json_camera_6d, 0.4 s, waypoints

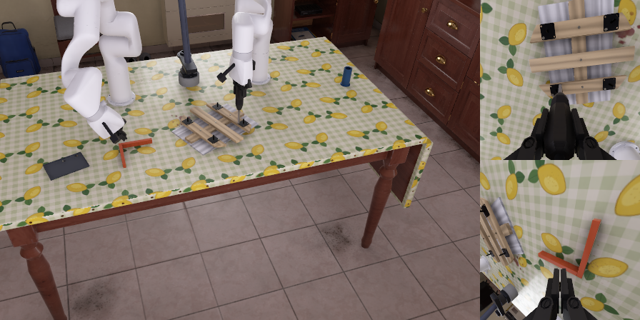R -450 -96 1778, 39 46 80, -80 60 4, 2. L 0 -278 1874, -5 78 63, -59 -53 61, 31. Camera 1961, 3 -76 -65
{"right": {"position": [-0.450, -0.096, 1.778], "rotation": [0.457, 0.655, -0.602, -0.802, 0.596, 0.040], "gripper": 0.002}, "left": {"position": [0.000, -0.278, 1.874], "rotation": [-0.804, 0.339, -0.489, -0.592, -0.530, 0.607], "gripper": 0.031}}

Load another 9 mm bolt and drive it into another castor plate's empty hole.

{"right": {"position": [-0.420, -0.109, 1.787], "rotation": [0.210, 0.811, -0.546, -0.881, 0.400, 0.255], "gripper": 0.000}, "left": {"position": [0.000, -0.275, 1.880], "rotation": [-0.803, 0.332, -0.495, -0.593, -0.533, 0.603], "gripper": 0.000}}
